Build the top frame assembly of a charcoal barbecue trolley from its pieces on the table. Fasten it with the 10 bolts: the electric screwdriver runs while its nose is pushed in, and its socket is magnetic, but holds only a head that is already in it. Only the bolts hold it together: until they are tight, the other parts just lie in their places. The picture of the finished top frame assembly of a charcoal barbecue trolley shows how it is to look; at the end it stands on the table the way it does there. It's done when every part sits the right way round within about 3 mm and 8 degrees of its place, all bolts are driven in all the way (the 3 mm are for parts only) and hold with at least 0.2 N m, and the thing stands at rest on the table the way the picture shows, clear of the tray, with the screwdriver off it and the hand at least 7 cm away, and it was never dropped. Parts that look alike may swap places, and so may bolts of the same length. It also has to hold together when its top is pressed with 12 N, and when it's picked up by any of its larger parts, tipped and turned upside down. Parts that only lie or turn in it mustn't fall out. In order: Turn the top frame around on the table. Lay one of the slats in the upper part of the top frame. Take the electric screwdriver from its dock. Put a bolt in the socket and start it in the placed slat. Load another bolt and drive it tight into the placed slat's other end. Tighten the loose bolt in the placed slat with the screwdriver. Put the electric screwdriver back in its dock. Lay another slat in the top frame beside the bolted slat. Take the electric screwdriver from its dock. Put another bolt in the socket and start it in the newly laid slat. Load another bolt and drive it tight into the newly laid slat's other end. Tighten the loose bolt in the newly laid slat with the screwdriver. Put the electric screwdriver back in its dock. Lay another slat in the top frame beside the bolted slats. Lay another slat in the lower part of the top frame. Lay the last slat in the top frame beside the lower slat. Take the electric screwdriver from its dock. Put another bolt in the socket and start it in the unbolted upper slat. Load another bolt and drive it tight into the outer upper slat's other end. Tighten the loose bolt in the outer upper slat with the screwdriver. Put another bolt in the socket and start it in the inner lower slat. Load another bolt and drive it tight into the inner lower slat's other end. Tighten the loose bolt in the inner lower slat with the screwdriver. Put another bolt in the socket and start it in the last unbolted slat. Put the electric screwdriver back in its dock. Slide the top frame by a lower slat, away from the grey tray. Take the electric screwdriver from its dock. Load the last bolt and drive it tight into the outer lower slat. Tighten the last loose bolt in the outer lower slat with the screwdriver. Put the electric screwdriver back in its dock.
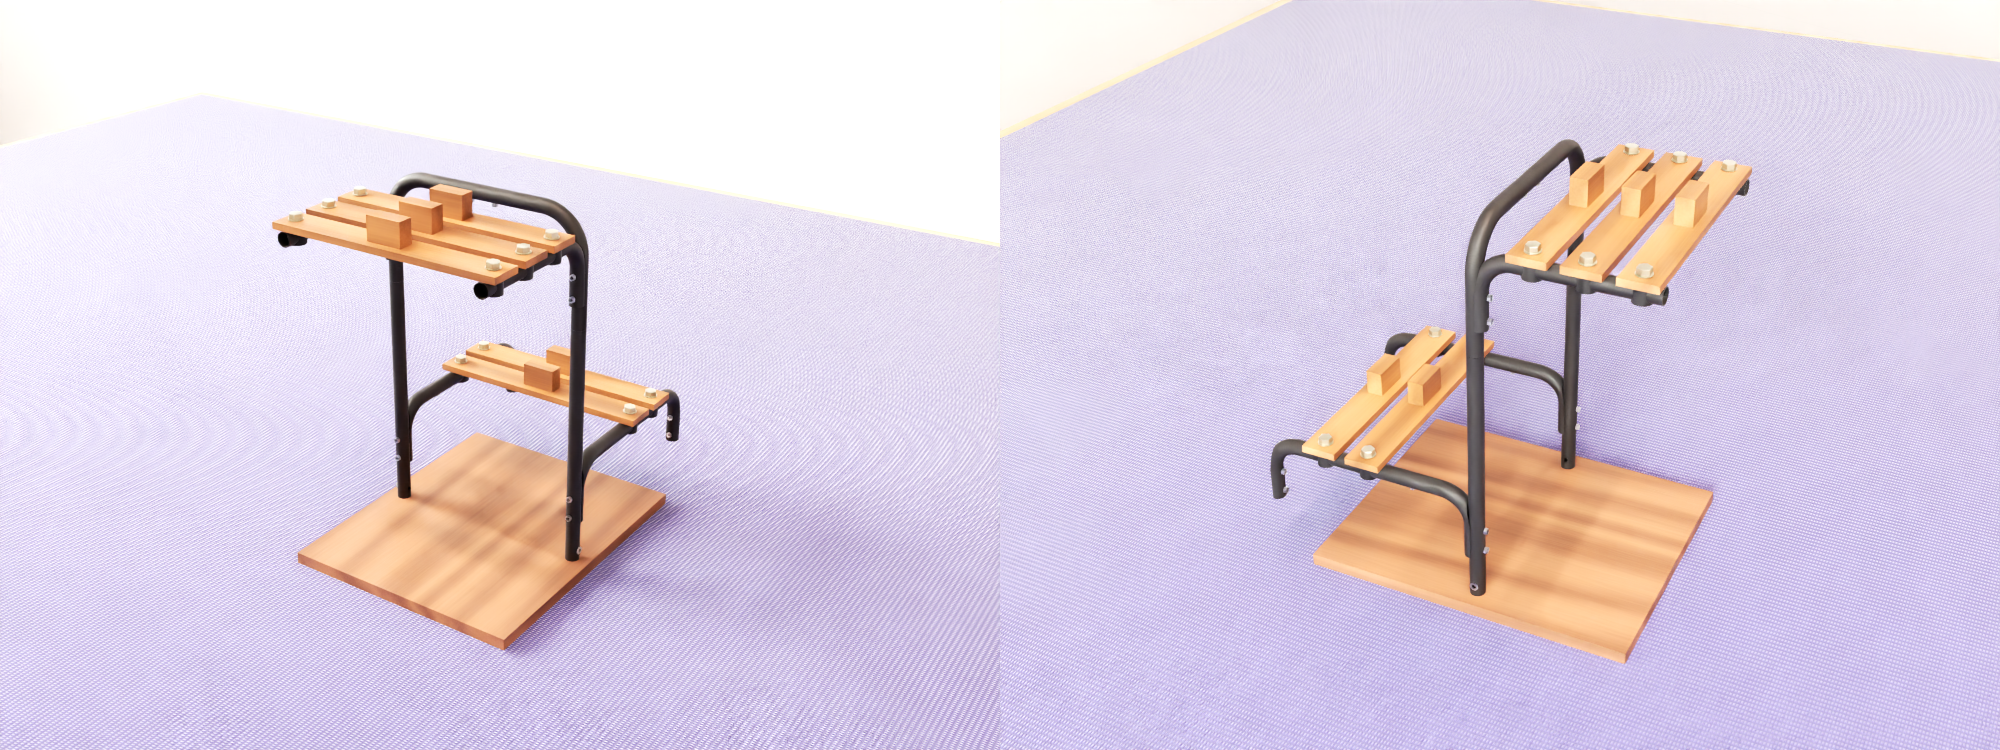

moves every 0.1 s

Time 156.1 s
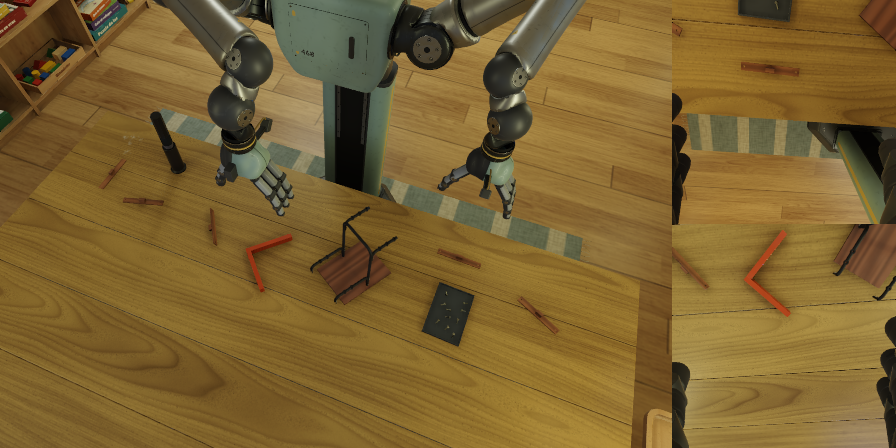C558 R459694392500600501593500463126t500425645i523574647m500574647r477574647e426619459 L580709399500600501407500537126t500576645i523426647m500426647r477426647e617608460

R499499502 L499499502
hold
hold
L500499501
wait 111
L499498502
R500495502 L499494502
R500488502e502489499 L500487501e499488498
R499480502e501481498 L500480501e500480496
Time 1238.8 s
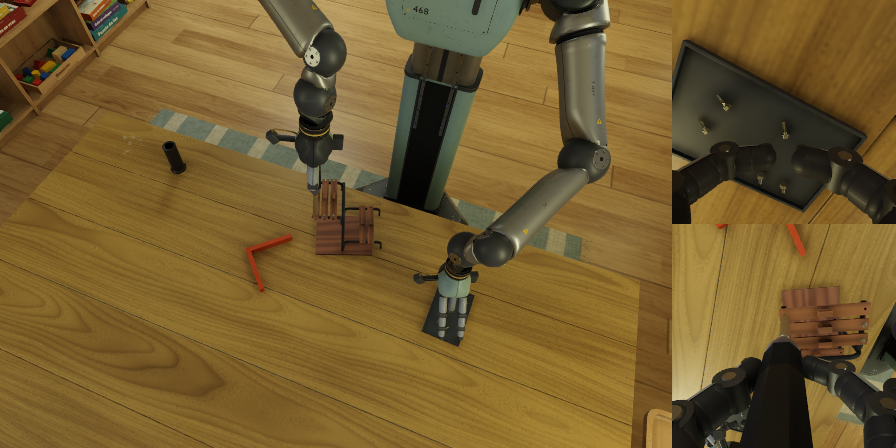C558 R490701406495600498502502600021t500478644i523577645m500517645r477578645e458601466 L571776365500600493502507600009t500514629i523397629m500488631r477398629e633688407

R500498501
hold
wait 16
R501498501
R501496501
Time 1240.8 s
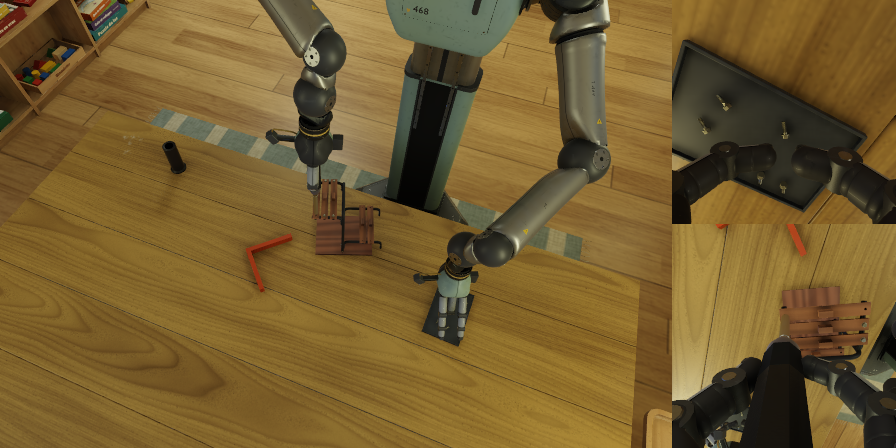C558 R490701406495600498502502600021t500478644i523577645m500517645r477578645e458601466 L571776365500600493502507600009t500514629i523397629m500488631r477398629e633688407

R500491501
R500488501
R500488501
R500489501
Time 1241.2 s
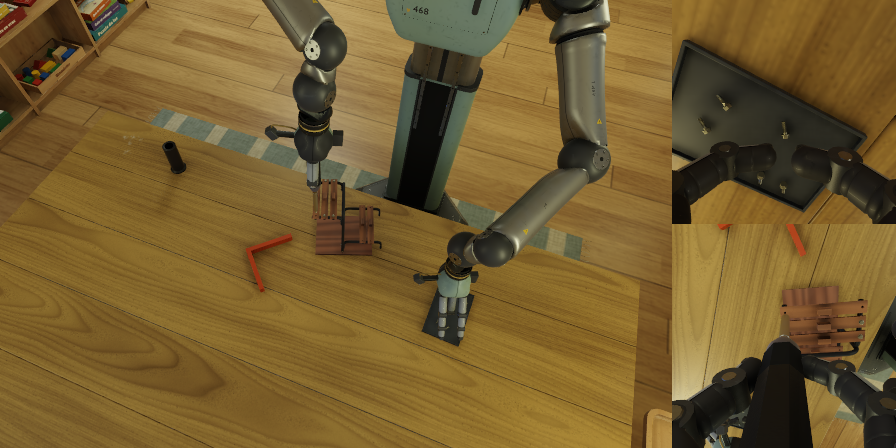C558 R490698406495600498502502600021t500478644i523577645m500517645r477578645e458599467 L571776365500600493502507600009t500514629i523397629m500488631r477398629e633688407

R500492501
hold
R501499501
R501500501
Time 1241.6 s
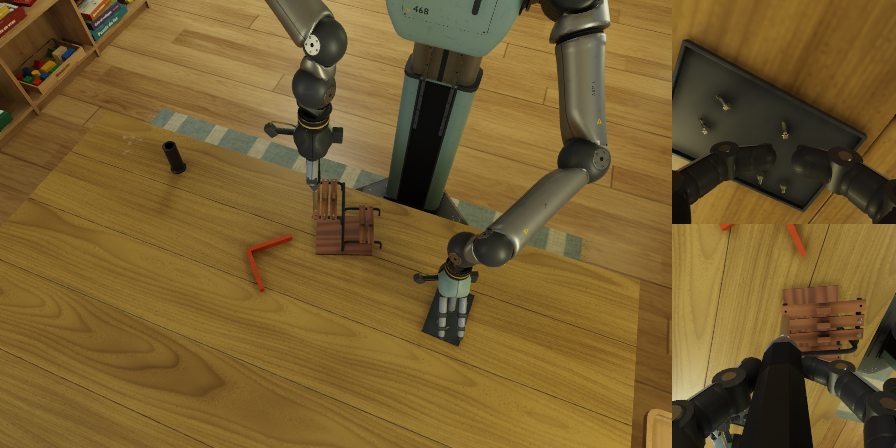C558 R490696406495600498502502600021t500478644i523577645m500517645r477578645e458598468 L571776365500600493502507600009t500514629i523397629m500488631r477398629e633688407

hold
hold
hold
hold
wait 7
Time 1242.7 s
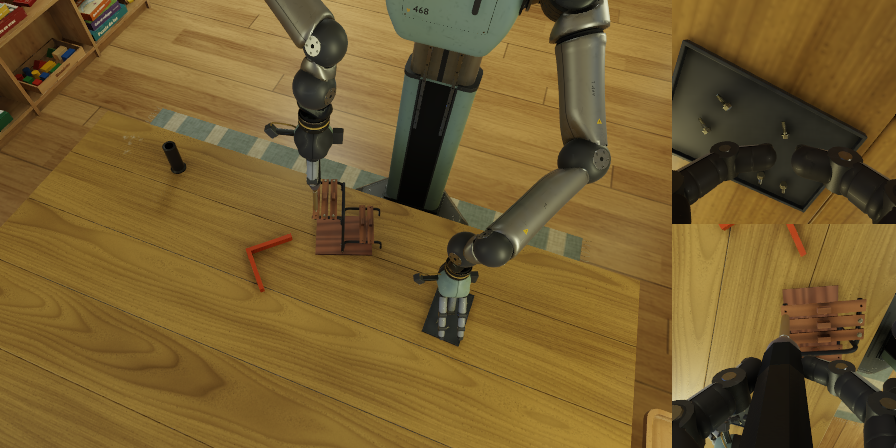C558 R490697406495600498502502600021t500478644i523577645m500517645r477578645e458598468 L571776365500600493502507600009t500514629i523397629m500488631r477398629e633688407

hold
hold
hold
hold
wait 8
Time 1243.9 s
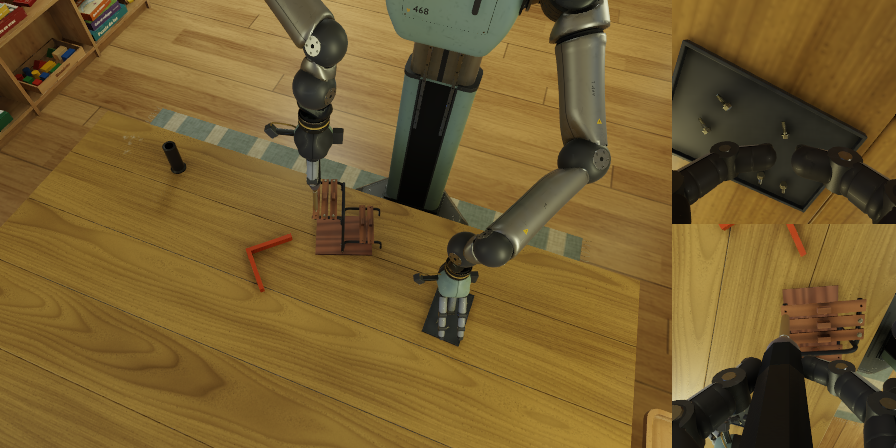C558 R490697406495600498502502600021t500478644i523577645m500517645r477578645e458598468 L571776365500600493502507600009t500514629i523397629m500488631r477398629e633688407

hold
hold
hold
hold
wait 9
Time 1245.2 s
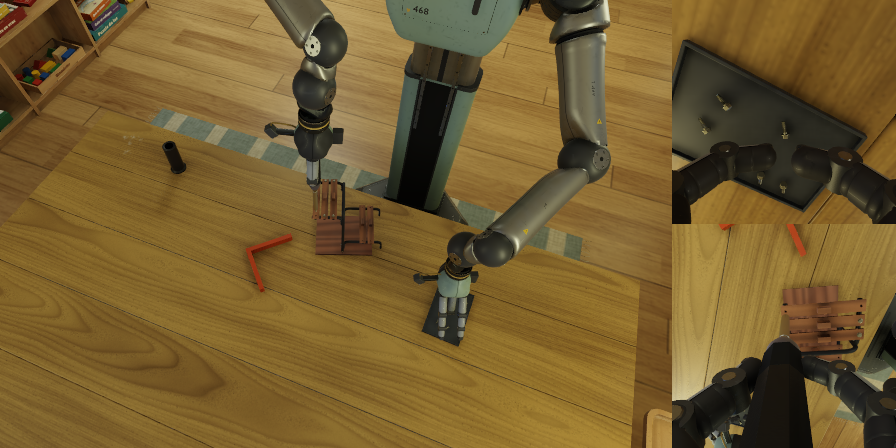C558 R490697406495600498502502600021t500478644i523577645m500517645r477578645e458598468 L571776365500600493502507600009t500514629i523397629m500488631r477398629e633688407

hold
hold
hold
hold
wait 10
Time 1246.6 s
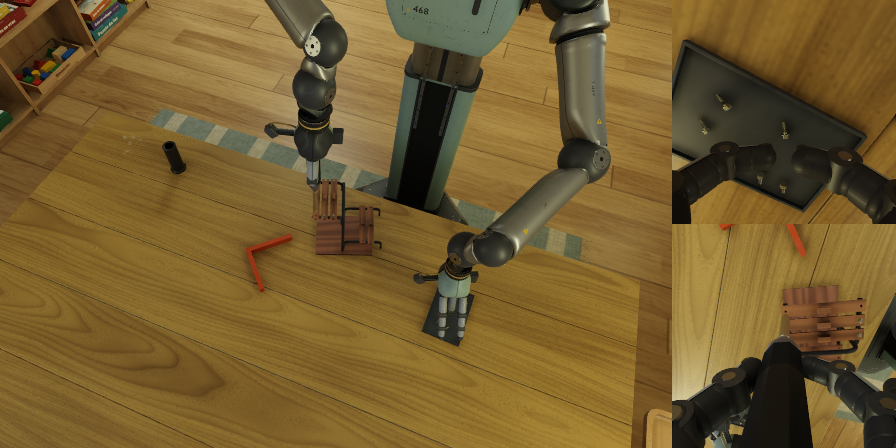C558 R490697406495600498502502600021t500478644i523577645m500517645r477578645e458598468 L571776365500600493502507600009t500514629i523397629m500488631r477398629e633688407

hold
hold
hold
hold
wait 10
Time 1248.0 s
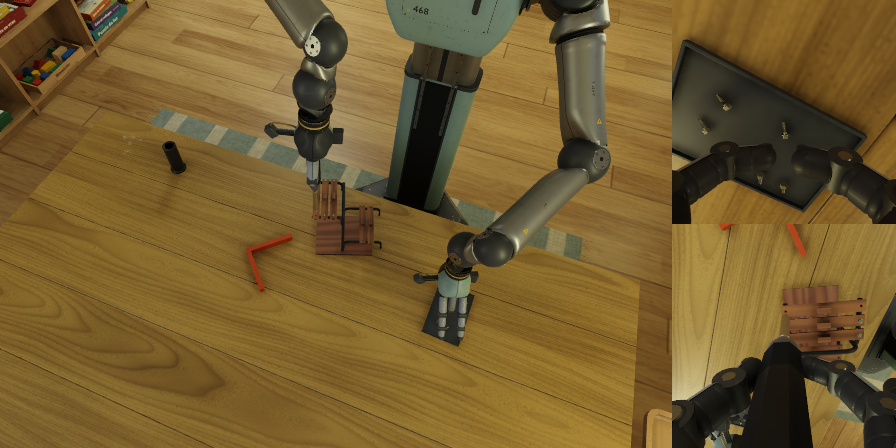C558 R490697406495600498502502600021t500478644i523577645m500517645r477578645e458598468 L571776365500600493502507600009t500514629i523397629m500488631r477398629e633688407

hold
hold
hold
hold
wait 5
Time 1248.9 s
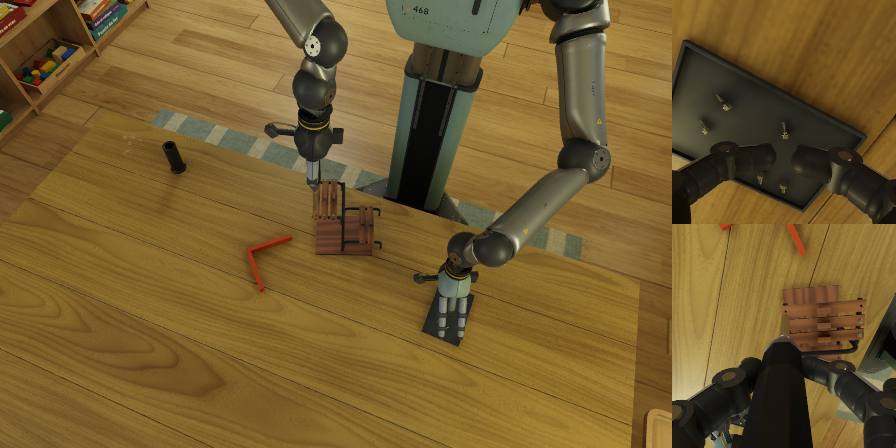C558 R490697406495600498502502600021t500478644i523577645m500517645r477578645e458598468 L571776365500600493502507600009t500514629i523397629m500488631r477398629e633688407

hold
hold
hold
hold
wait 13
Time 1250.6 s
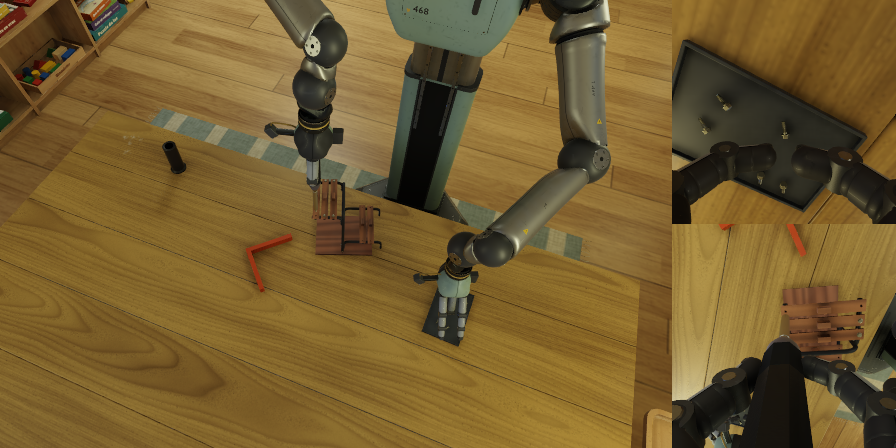C558 R490697406495600498502502600021t500478644i523577645m500517645r477578645e458598468 L571776365500600493502507600009t500514629i523397629m500488631r477398629e633688407

hold
hold
hold
hold
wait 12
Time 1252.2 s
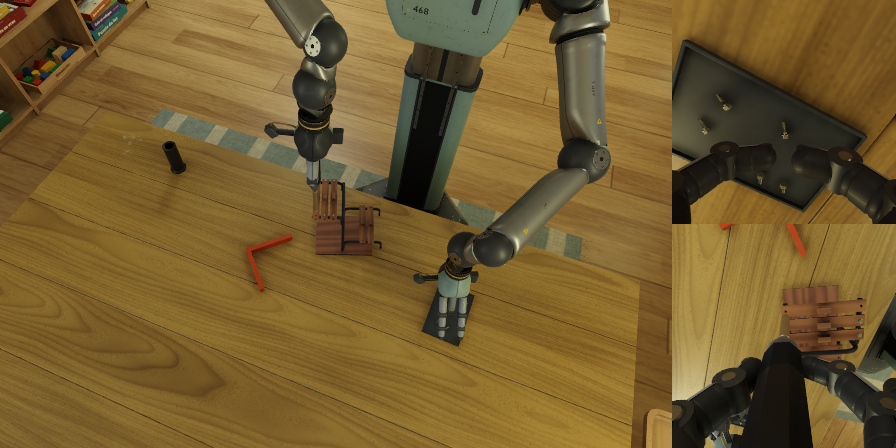C558 R490697406495600498502502600021t500478644i523577645m500517645r477578645e458598468 L571776365500600493502507600009t500514629i523397629m500488631r477398629e633688407

hold
hold
hold
hold
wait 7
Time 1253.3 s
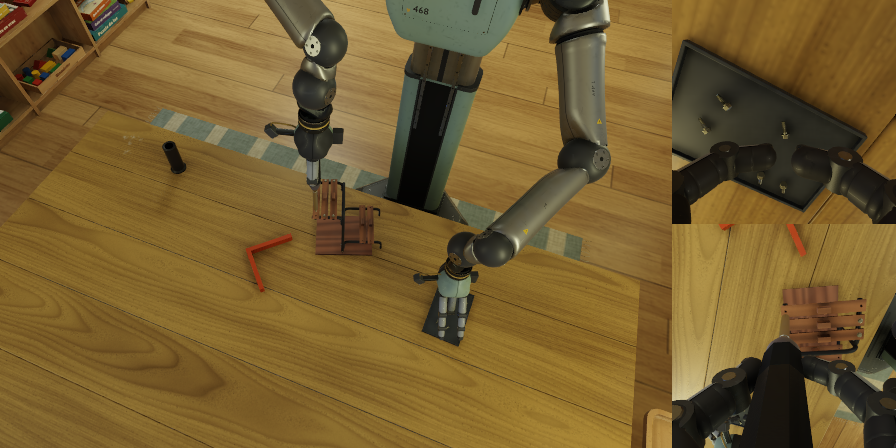C558 R490697406495600498502502600021t500478644i523577645m500517645r477578645e458598468 L571776365500600493502507600009t500514629i523397629m500488631r477398629e633688407

hold
hold
hold
hold
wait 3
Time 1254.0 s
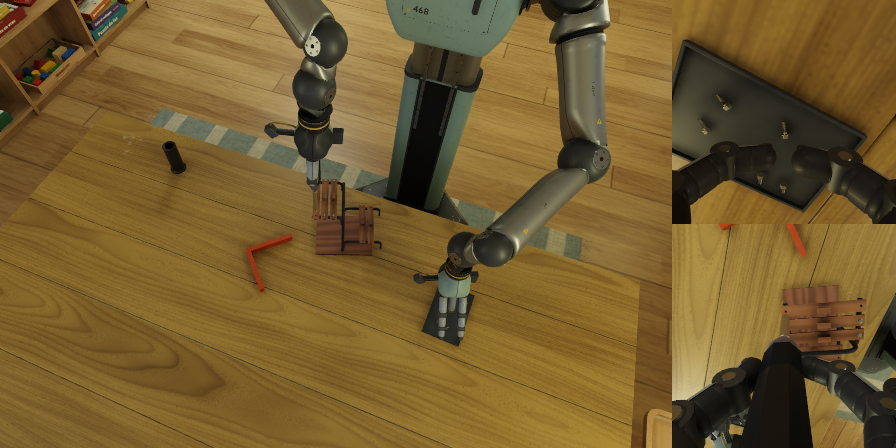C558 R490697406495600498502502600021t500478644i523577645m500517645r477578645e458598468 L571776365500600493502507600009t500514629i523397629m500488631r477398629e633688407

hold
hold
hold
hold
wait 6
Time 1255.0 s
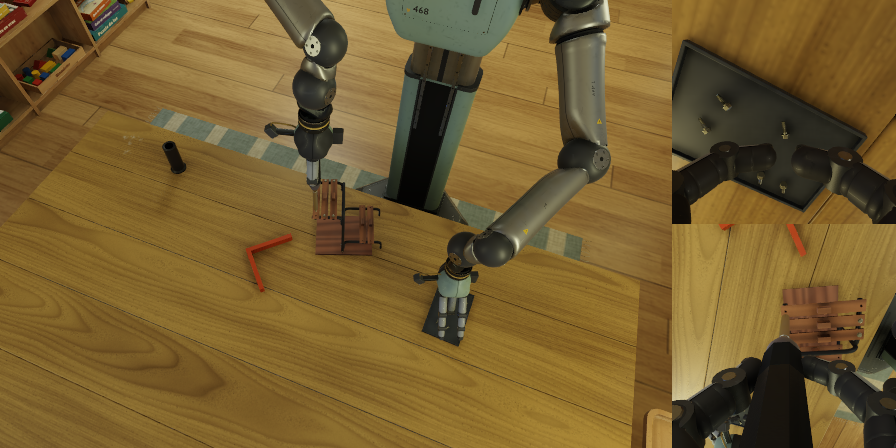C558 R490697406495600498502502600021t500478644i523577645m500517645r477578645e458598468 L571776365500600493502507600009t500514629i523397629m500488631r477398629e633688407

hold
hold
hold
hold
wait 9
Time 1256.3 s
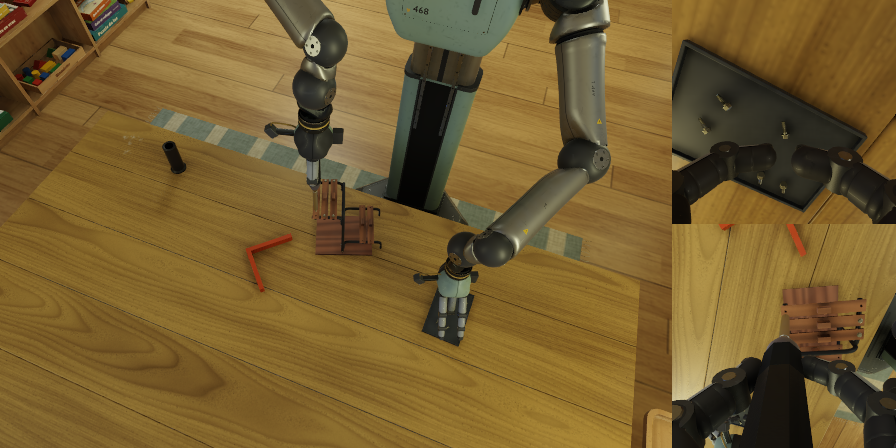C558 R490697406495600498502502600021t500478644i523577645m500517645r477578645e458598468 L571776365500600493502507600009t500514629i523397629m500488631r477398629e633688407

hold
hold
hold
hold
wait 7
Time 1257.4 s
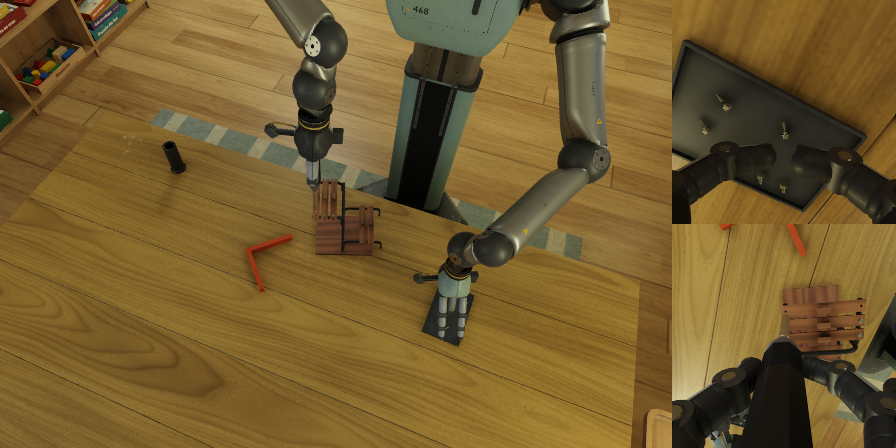C558 R490697406495600498502502600021t500478644i523577645m500517645r477578645e458598468 L571776365500600493502507600009t500514629i523397629m500488631r477398629e633688407

hold
hold
hold
hold
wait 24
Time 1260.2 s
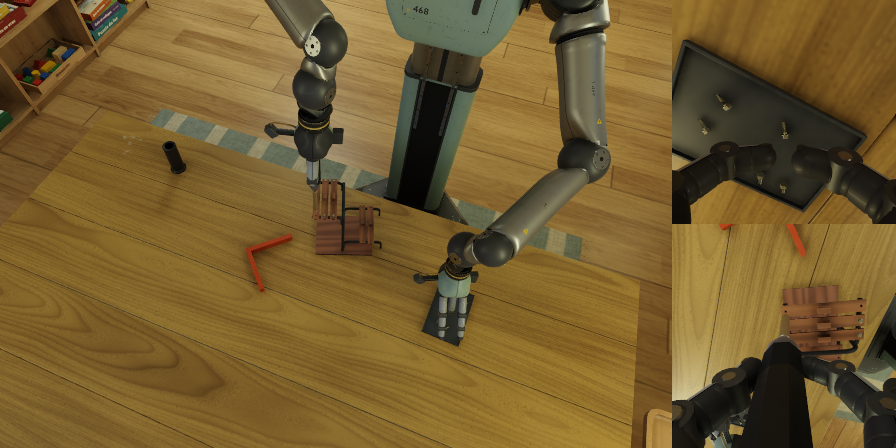C558 R490697406495600498502502600021t500478644i523577645m500517645r477578645e458598468 L571776365500600493502507600009t500514629i523397629m500488631r477398629e633688407

hold
hold
hold
hold
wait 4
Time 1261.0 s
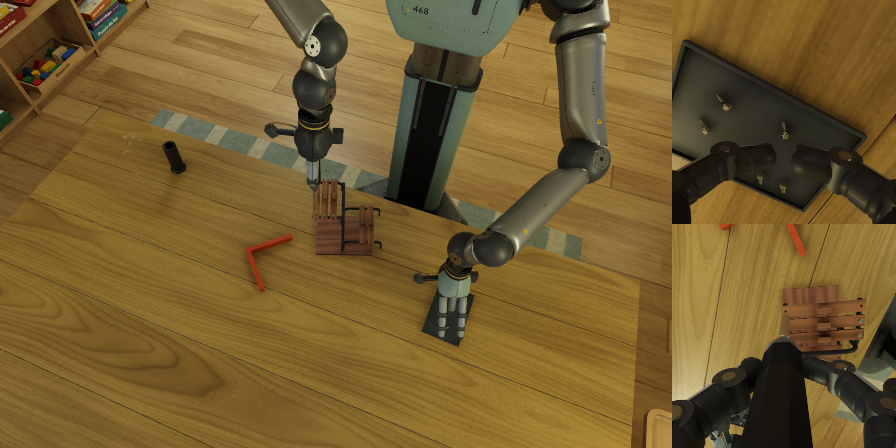C558 R490697406495600498502502600021t500478644i523577645m500517645r477578645e458598468 L571776365500600493502507600009t500514629i523397629m500488631r477398629e633688407

hold
hold
hold
hold
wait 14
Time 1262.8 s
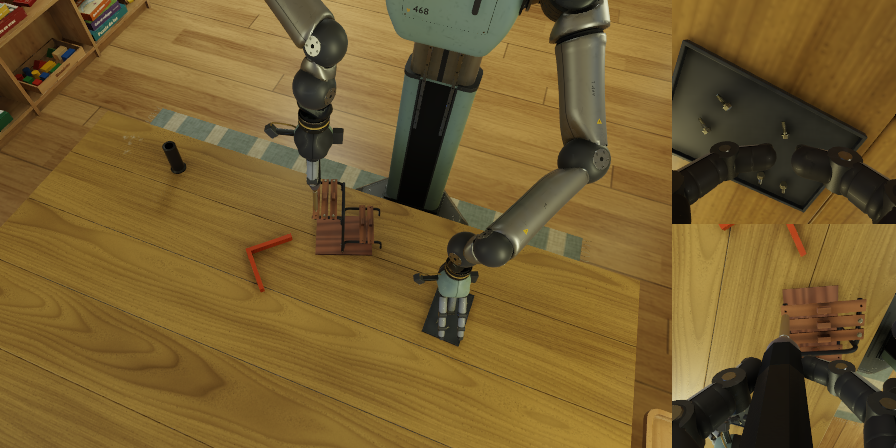C558 R490697406495600498502502600021t500478644i523577645m500517645r477578645e458598468 L571776365500600493502507600009t500514629i523397629m500488631r477398629e633688407

hold
hold
hold
hold
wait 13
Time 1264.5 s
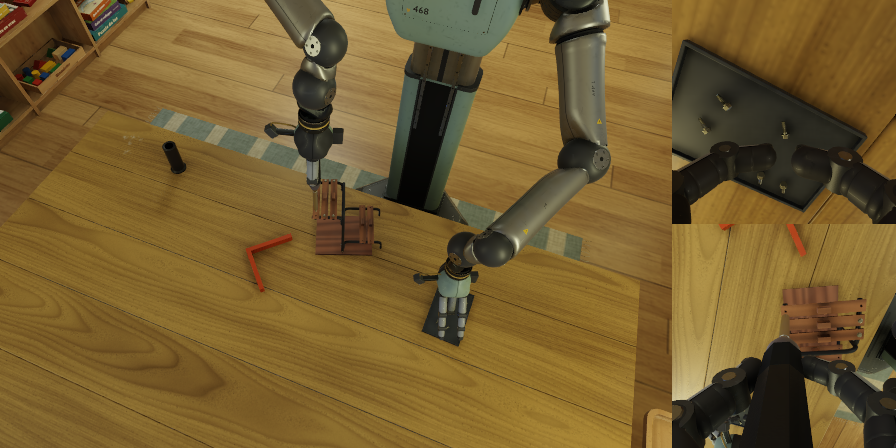C558 R490697406495600498502502600021t500478644i523577645m500517645r477578645e458598468 L571776365500600493502507600009t500514629i523397629m500488631r477398629e633688407

hold
hold
hold
hold
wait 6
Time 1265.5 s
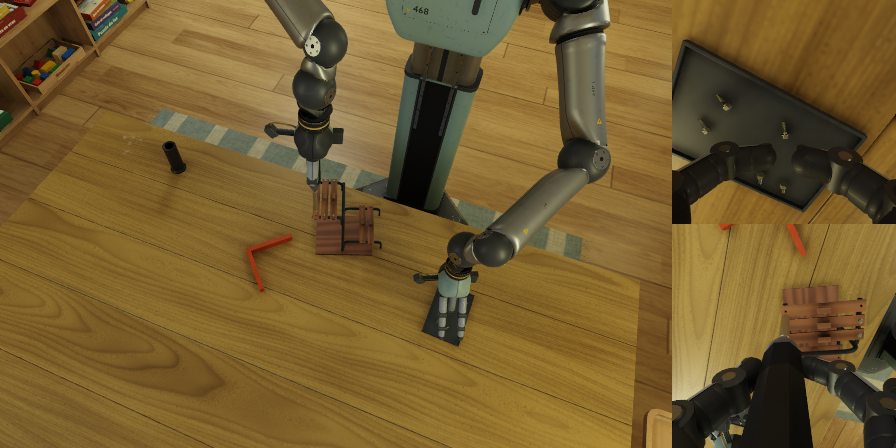C558 R490697406495600498502502600021t500478644i523577645m500517645r477578645e458598468 L571776365500600493502507600009t500514629i523397629m500488631r477398629e633688407

hold
hold
hold
hold
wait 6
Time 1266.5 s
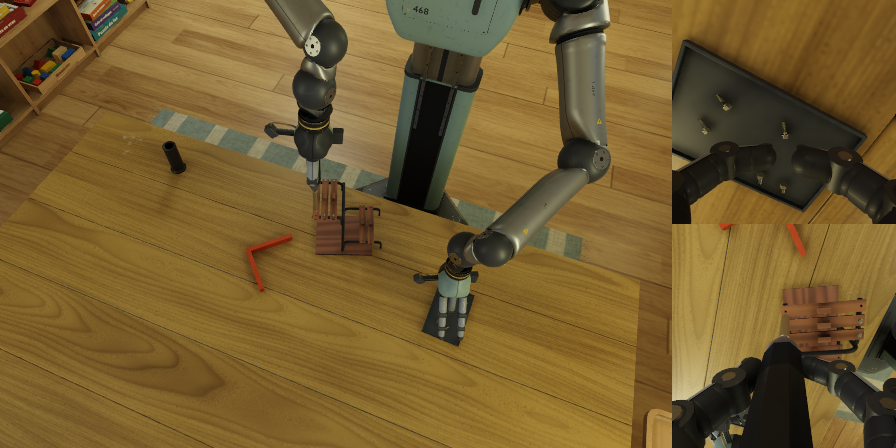C558 R490697406495600498502502600021t500478644i523577645m500517645r477578645e458598468 L571776365500600493502507600009t500514629i523397629m500488631r477398629e633688407

hold
hold
hold
hold
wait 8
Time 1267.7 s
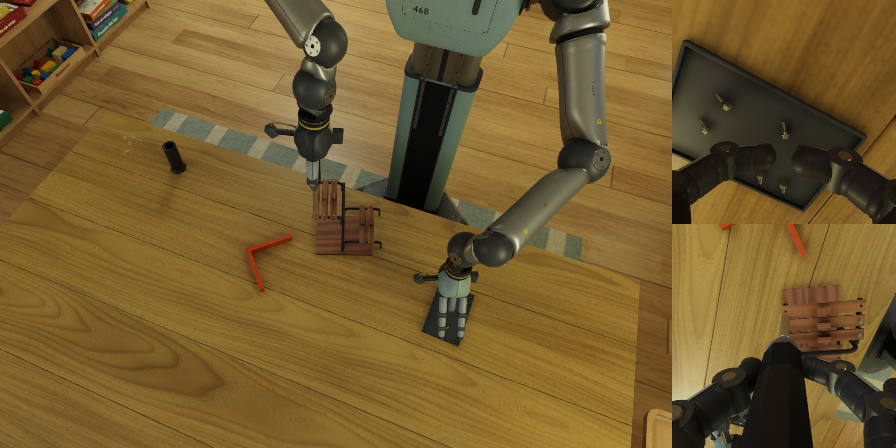C558 R490697406495600498502502600021t500478644i523577645m500517645r477578645e458598468 L571776365500600493502507600009t500514629i523397629m500488631r477398629e633688407

hold
hold
hold
hold
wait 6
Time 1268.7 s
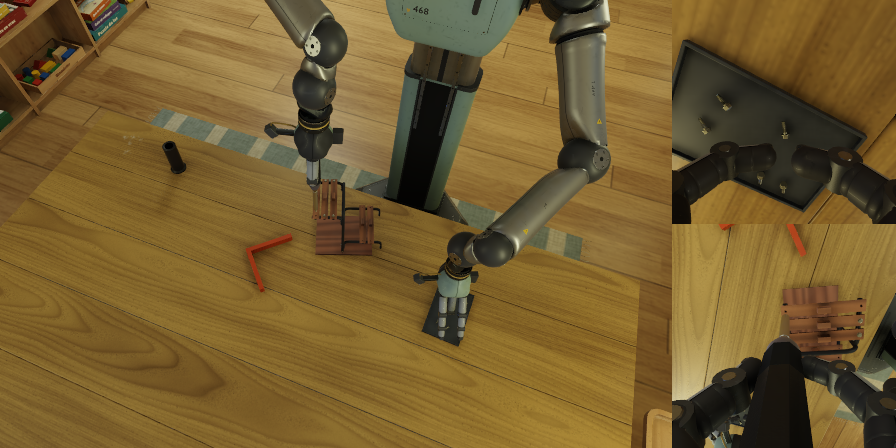C558 R490697406495600498502502600021t500478644i523577645m500517645r477578645e458598468 L571776365500600493502507600009t500514629i523397629m500488631r477398629e633688407

hold
hold
hold
hold
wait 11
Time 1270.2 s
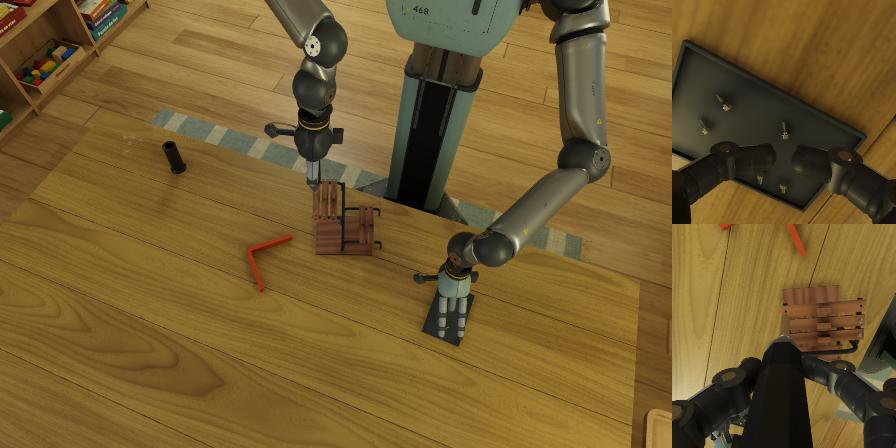C558 R490697406495600498502502600021t500478644i523577645m500517645r477578645e458598468 L571776365500600493502507600009t500514629i523397629m500488631r477398629e633688407

hold
hold
hold
hold
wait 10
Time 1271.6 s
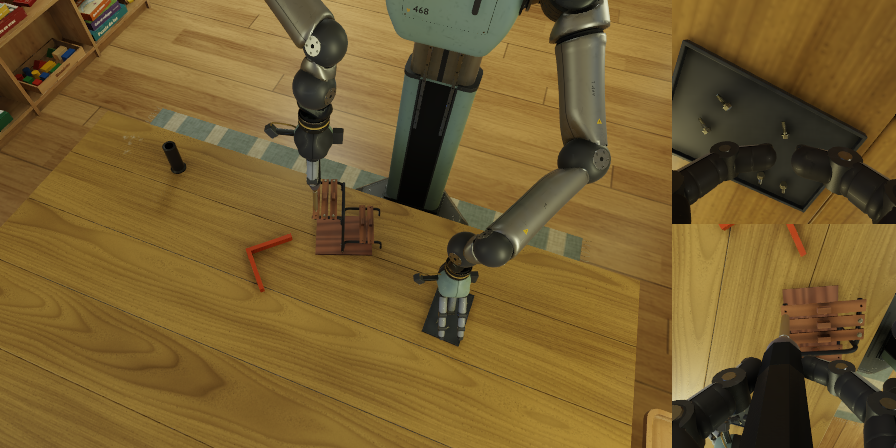C558 R490697406495600498502502600021t500478644i523577645m500517645r477578645e458598468 L571776365500600493502507600009t500514629i523397629m500488631r477398629e633688407

hold
hold
hold
hold
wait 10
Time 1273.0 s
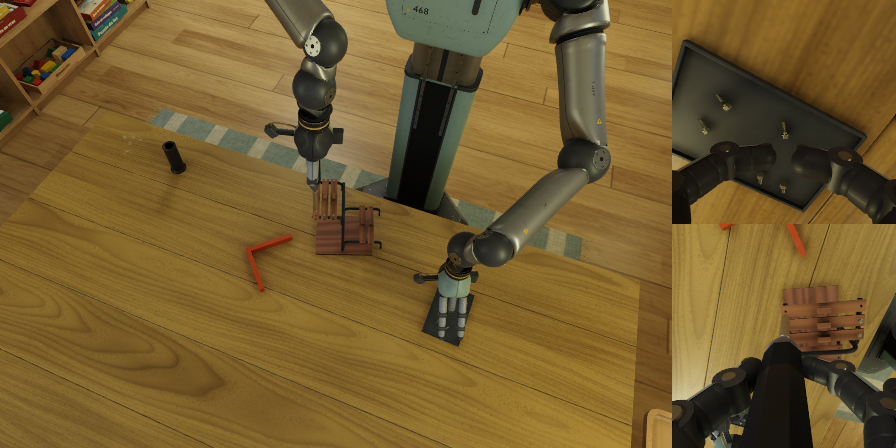C558 R490697406495600498502502600021t500478644i523577645m500517645r477578645e458598468 L571776365500600493502507600009t500514629i523397629m500488631r477398629e633688407

hold
hold
hold
hold
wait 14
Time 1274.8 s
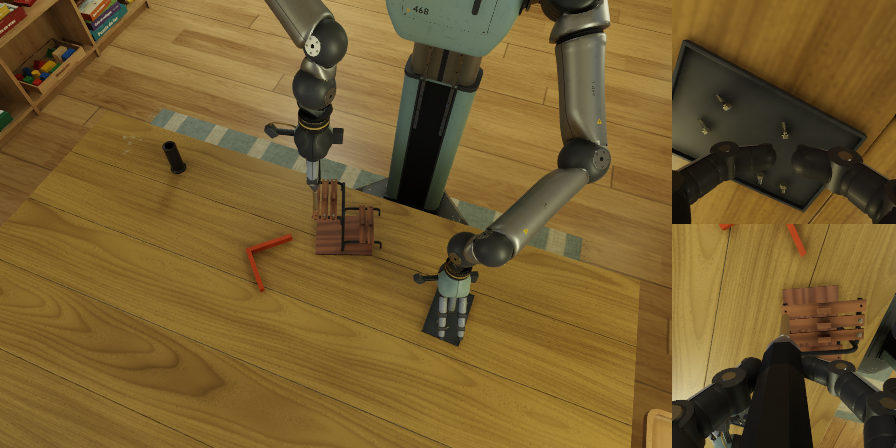C558 R490697406495600498502502600021t500478644i523577645m500517645r477578645e458598468 L571776365500600493502507600009t500514629i523397629m500488631r477398629e633688407

hold
hold
hold
hold
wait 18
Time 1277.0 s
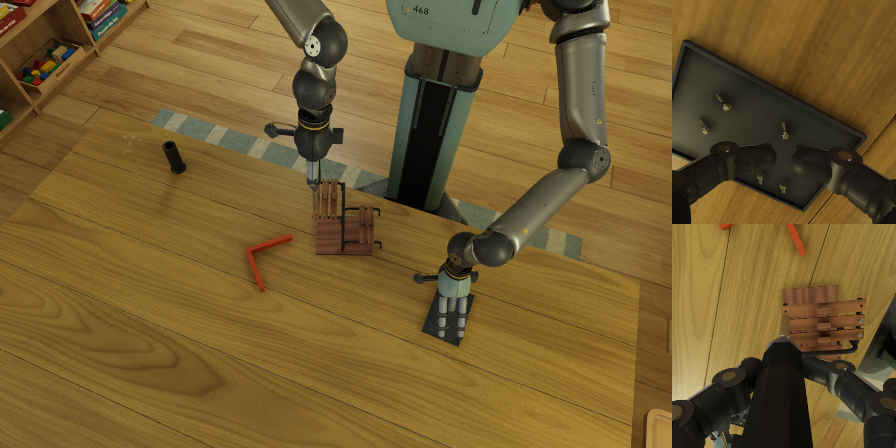C558 R490697406495600498502502600021t500478644i523577645m500517645r477578645e458598468 L571776365500600493502507600009t500514629i523397629m500488631r477398629e633688407

hold
hold
hold
hold
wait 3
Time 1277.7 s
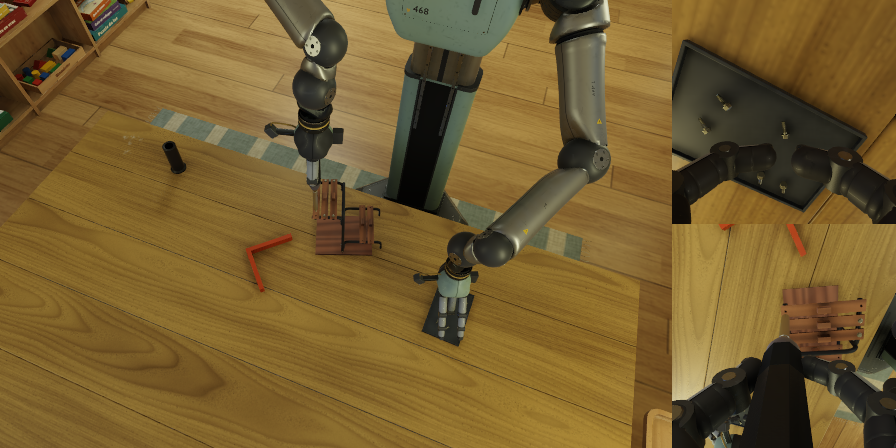C558 R490697406495600498502502600021t500478644i523577645m500517645r477578645e458598468 L571776365500600493502507600009t500514629i523397629m500488631r477398629e633688407

hold
hold
hold
hold
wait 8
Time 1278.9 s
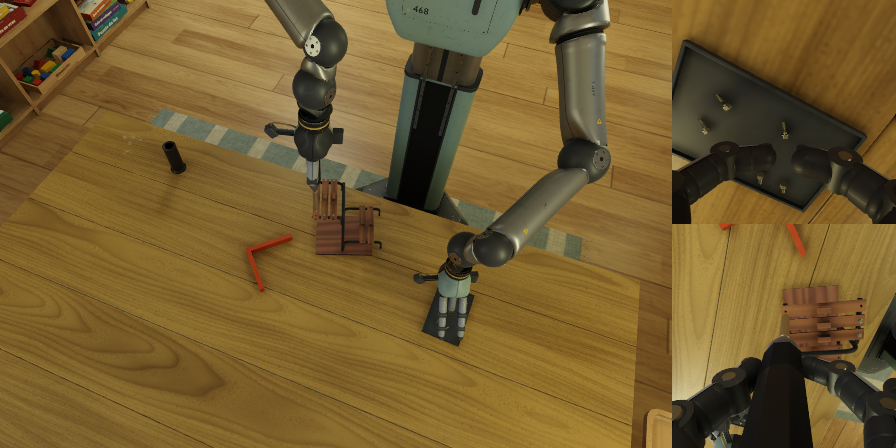C558 R490697406495600498502502600021t500478644i523577645m500517645r477578645e458598468 L571776365500600493502507600009t500514629i523397629m500488631r477398629e633688407

hold
hold
hold
hold
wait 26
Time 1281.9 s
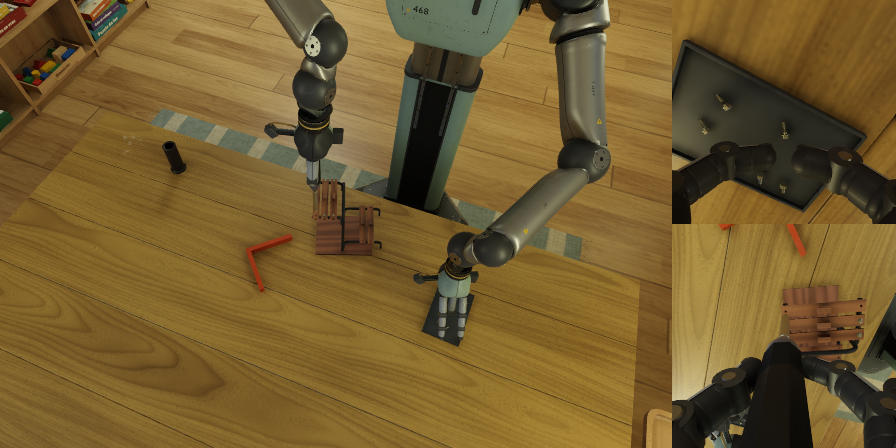C558 R490697406495600498502502600021t500478644i523577645m500517645r477578645e458598468 L571776365500600493502507600009t500514629i523397629m500488631r477398629e633688407

hold
hold
hold
hold
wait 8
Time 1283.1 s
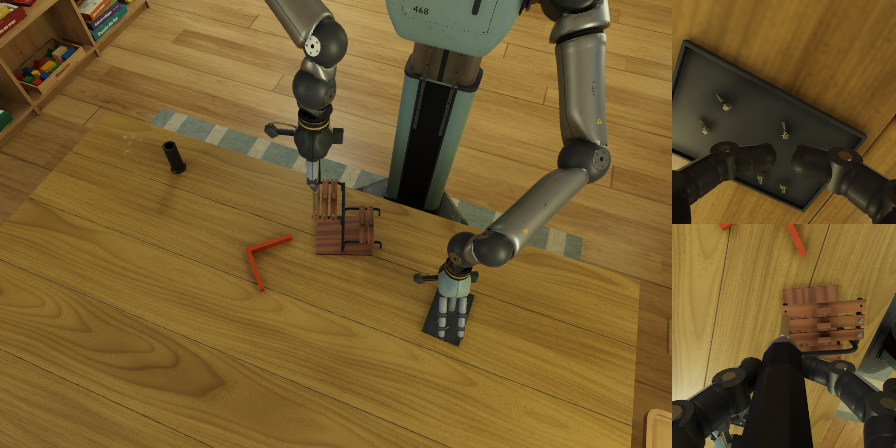C558 R490697406495600498502502600021t500478644i523577645m500517645r477578645e458598468 L571776365500600493502507600009t500514629i523397629m500488631r477398629e633688407

hold
hold
hold
hold
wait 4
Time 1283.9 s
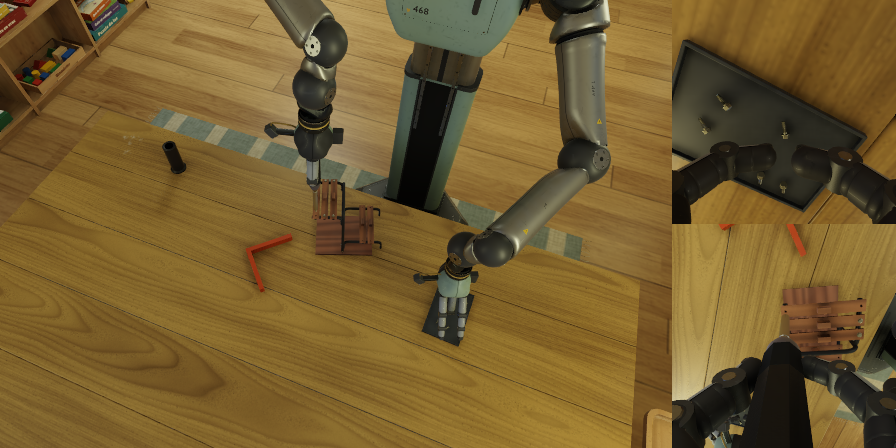C558 R490697406495600498502502600021t500478644i523577645m500517645r477578645e458598468 L571776365500600493502507600009t500514629i523397629m500488631r477398629e633688407

hold
hold
hold
hold
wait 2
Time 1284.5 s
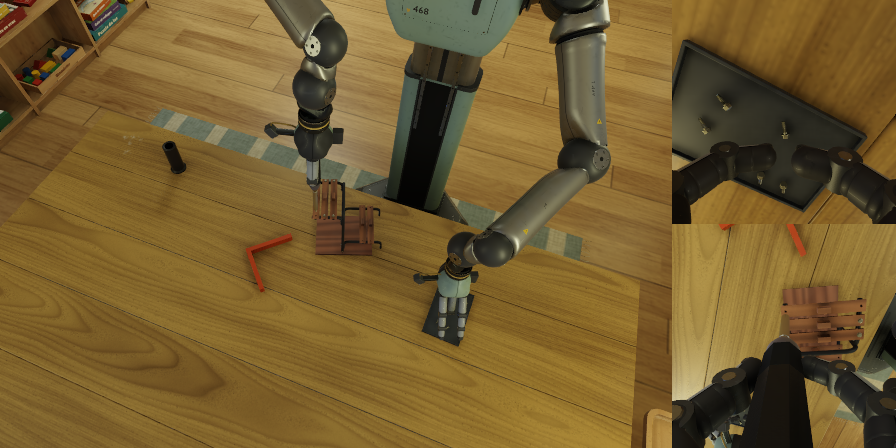C558 R490697406495600498502502600021t500478644i523577645m500517645r477578645e458598468 L571776365500600493502507600009t500514629i523397629m500488631r477398629e633688407

hold
hold
hold
hold
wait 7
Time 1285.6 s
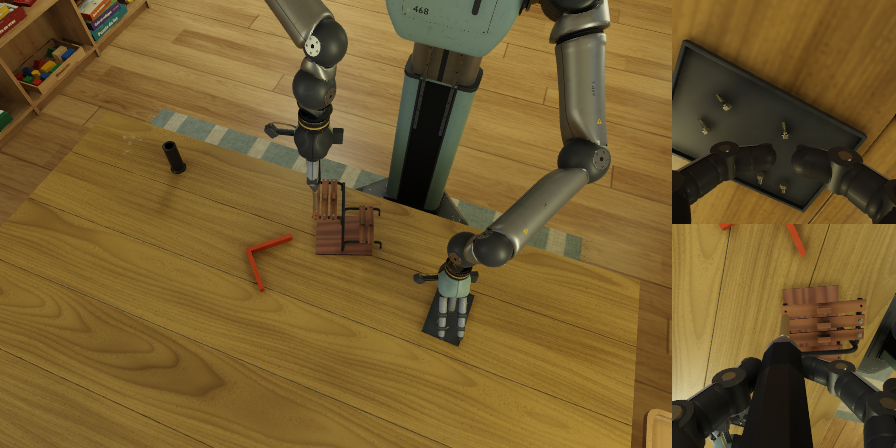C558 R490697406495600498502502600021t500478644i523577645m500517645r477578645e458598468 L571776365500600493502507600009t500514629i523397629m500488631r477398629e633688407

hold
hold
hold
hold
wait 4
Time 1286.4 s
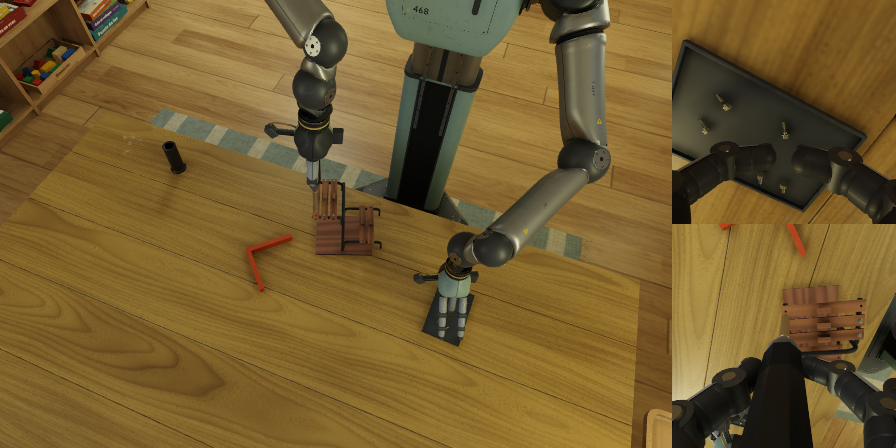C558 R490697406495600498502502600021t500478644i523577645m500517645r477578645e458598468 L571776365500600493502507600009t500514629i523397629m500488631r477398629e633688407

hold
hold
hold
hold
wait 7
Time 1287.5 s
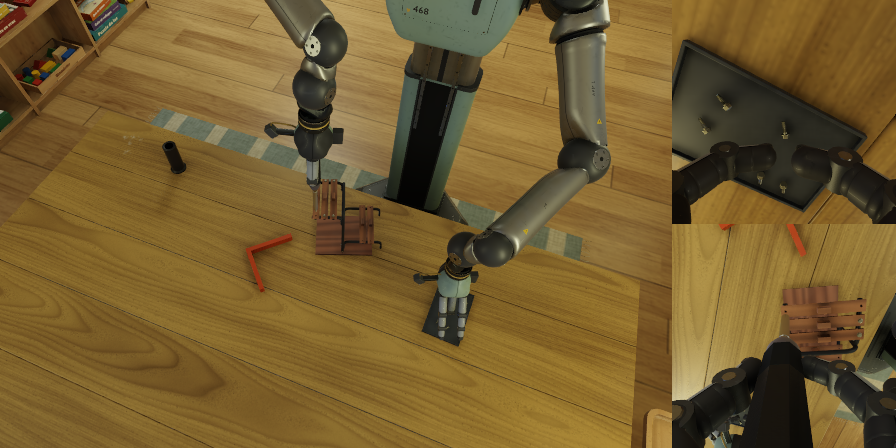C558 R490697406495600498502502600021t500478644i523577645m500517645r477578645e458598468 L571776365500600493502507600009t500514629i523397629m500488631r477398629e633688407

hold
hold
hold
hold
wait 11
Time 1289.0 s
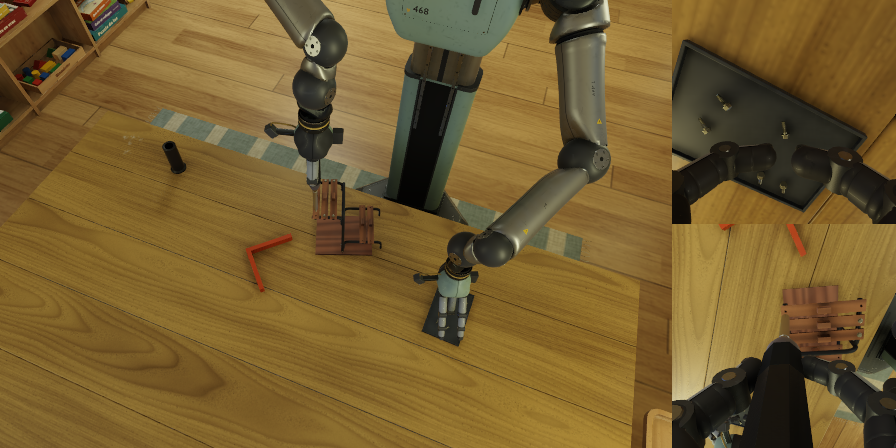C558 R490697406495600498502502600021t500478644i523577645m500517645r477578645e458598468 L571776365500600493502507600009t500514629i523397629m500488631r477398629e633688407

hold
hold
hold
hold
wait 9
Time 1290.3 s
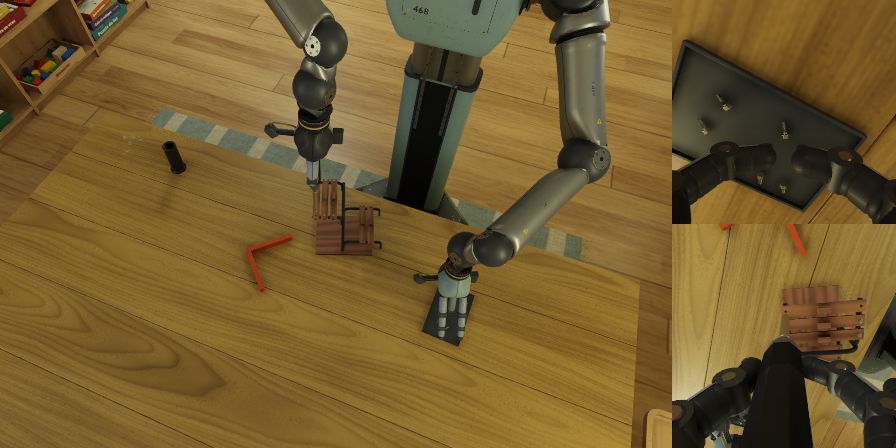C558 R490697406495600498502502600021t500478644i523577645m500517645r477578645e458598468 L571776365500600493502507600009t500514629i523397629m500488631r477398629e633688407

hold
hold
hold
hold
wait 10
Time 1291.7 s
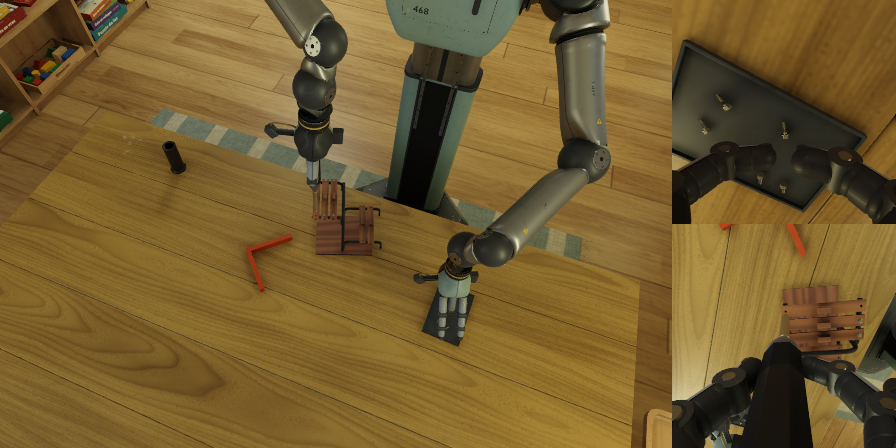C558 R490697406495600498502502600021t500478644i523577645m500517645r477578645e458598468 L571776365500600493502507600009t500514629i523397629m500488631r477398629e633688407

hold
hold
hold
hold
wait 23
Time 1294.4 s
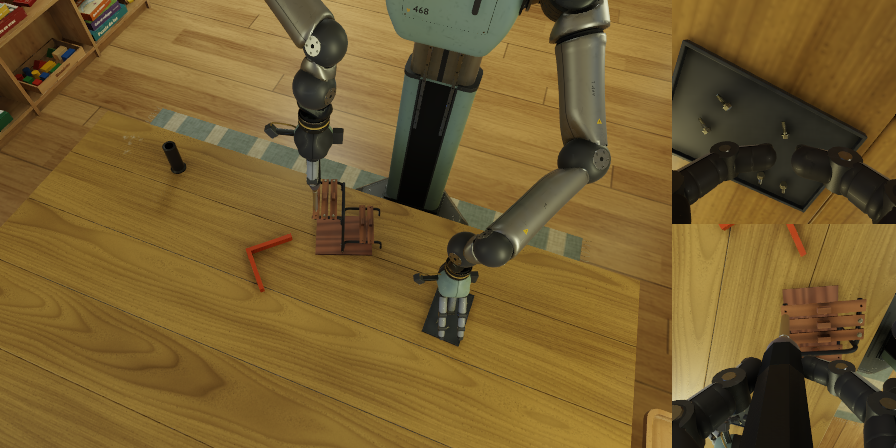C558 R490697406495600498502502600021t500478644i523577645m500517645r477578645e458598468 L571776365500600493502507600009t500514629i523397629m500488631r477398629e633688407

hold
hold
hold
hold
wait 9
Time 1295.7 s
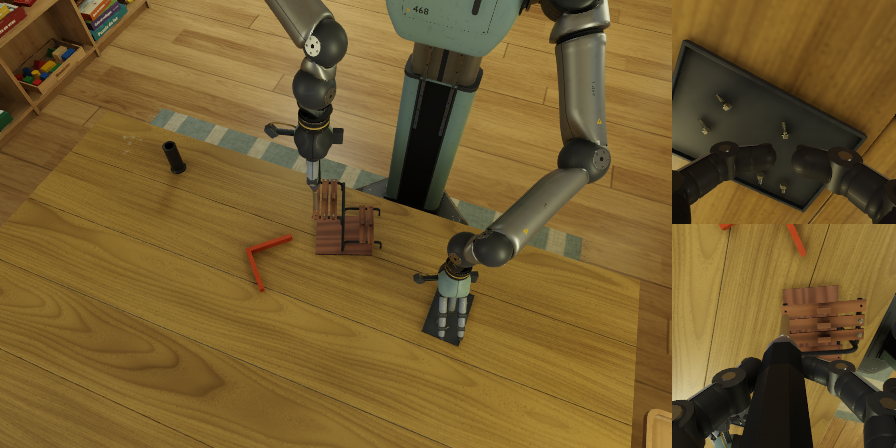C558 R490697406495600498502502600021t500478644i523577645m500517645r477578645e458598468 L571776365500600493502507600009t500514629i523397629m500488631r477398629e633688407

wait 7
R500499502
R500501502
R500503501
R499505501
